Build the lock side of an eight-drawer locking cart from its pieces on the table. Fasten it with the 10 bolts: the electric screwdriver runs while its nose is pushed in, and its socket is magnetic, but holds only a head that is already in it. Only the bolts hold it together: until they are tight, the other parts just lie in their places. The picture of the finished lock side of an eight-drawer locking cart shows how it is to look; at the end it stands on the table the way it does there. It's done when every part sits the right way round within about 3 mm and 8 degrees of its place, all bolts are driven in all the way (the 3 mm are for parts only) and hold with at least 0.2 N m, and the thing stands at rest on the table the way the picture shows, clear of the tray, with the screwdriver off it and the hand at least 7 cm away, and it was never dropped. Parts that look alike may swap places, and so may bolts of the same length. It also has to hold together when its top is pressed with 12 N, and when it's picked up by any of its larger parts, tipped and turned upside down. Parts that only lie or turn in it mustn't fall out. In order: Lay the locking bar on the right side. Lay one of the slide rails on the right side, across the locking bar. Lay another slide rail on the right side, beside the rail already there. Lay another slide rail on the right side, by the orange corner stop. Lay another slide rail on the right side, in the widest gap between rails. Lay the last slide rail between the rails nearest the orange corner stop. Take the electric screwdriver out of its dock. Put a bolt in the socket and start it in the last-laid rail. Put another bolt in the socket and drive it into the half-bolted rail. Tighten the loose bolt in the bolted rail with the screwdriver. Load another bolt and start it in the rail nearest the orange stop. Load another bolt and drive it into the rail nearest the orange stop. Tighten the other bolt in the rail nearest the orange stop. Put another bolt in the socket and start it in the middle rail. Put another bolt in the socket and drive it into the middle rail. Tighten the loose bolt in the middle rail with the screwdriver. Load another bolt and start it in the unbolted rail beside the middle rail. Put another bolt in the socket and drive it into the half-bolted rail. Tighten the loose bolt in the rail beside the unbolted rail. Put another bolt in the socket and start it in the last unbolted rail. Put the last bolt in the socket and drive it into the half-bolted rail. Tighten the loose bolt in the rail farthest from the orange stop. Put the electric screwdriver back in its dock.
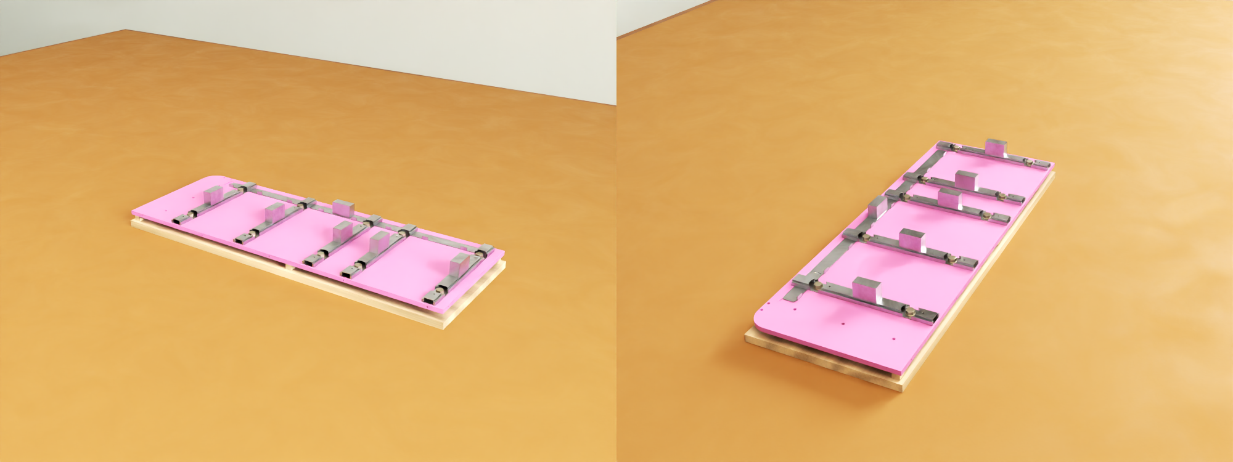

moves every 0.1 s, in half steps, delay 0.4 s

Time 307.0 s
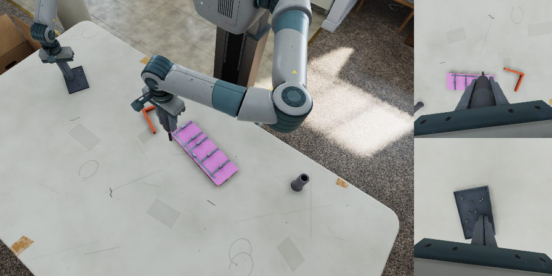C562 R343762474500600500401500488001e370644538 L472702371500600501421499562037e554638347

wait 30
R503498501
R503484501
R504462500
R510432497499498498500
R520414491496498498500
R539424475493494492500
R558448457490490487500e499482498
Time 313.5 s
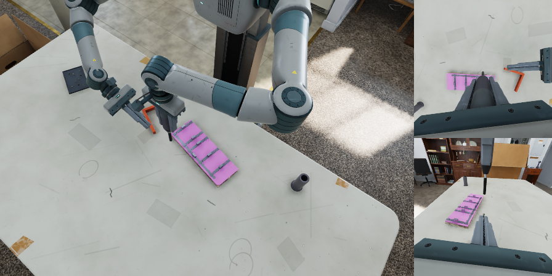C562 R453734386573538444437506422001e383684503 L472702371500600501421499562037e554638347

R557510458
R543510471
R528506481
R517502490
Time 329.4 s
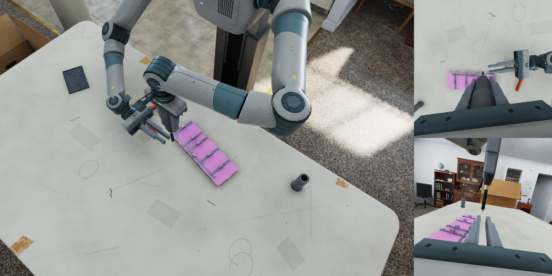C562 R467736375579502439439499421015e407713499 L475704373500600500421500562037e556643347

R599524547527474547500 L587552575502500499500
R606532556530472552500 L580550567
R599534556530472548500 L563550554
R581538548526476541500 L545550541e524532505
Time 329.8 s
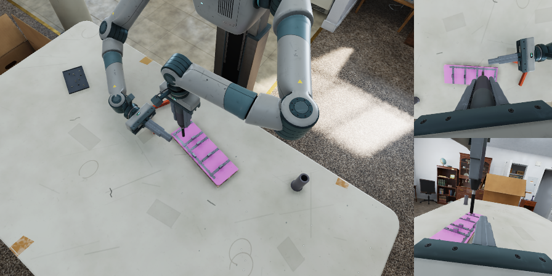C562 R474737378582513444444498417000e403708497 L487712383500600500421500562037e563648347

R554544534519482528500 L525548527
R531548521511488519500 L511540515
R513546511 L502528508
R506534506 L499516505
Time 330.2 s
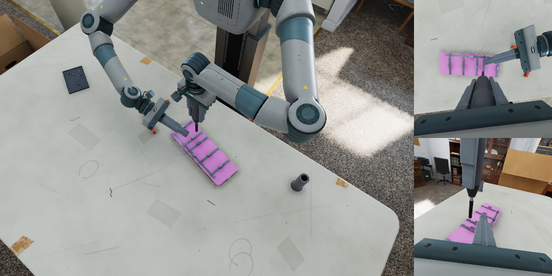C562 R491743385582542460457498410000e394689482 L498721392500600500421500562037e569654347

R499520503
R499508503 L500502504
L501500502
hold
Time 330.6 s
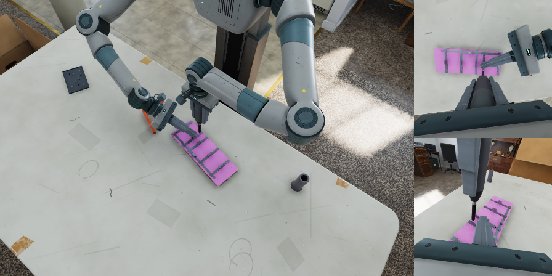C562 R494750388580550466461499408000e396686476 L499727394500600501421500562037e570658348

hold
hold
hold
hold
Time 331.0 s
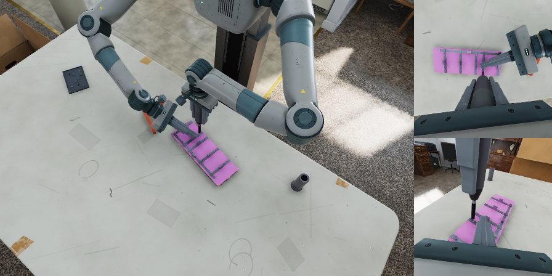C562 R494751388580550466462499408000e397686476 L499728394500600501421500562037e570658348

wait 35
R501500502 L499498503
R501504502 L499500503
R499508503 L499502503
R499508503
R499508503 L501502502
R499510503 L501502502
R499514503 L501502502
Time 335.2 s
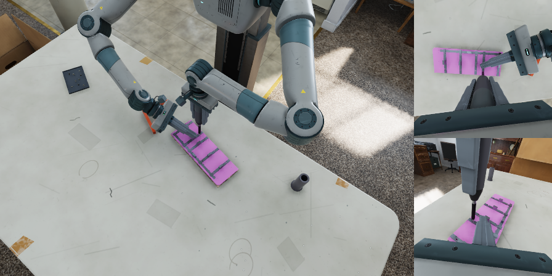C562 R494752388580550466462499408000e397687476 L499729394500600501421500562037e570659348

R499512503 L499502503
R500510504 L498502501
L498502501
R500508504 L498502501
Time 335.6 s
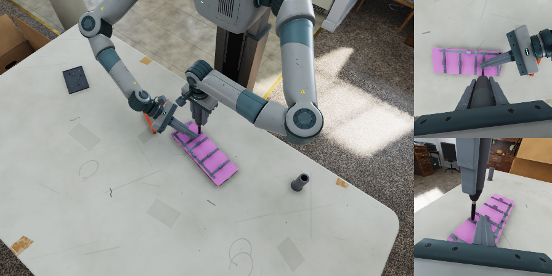C562 R494752387580550466461499408000e397688477 L499730394500600501421500562037e570659348

L499502503
L501502502
L501502502
hold
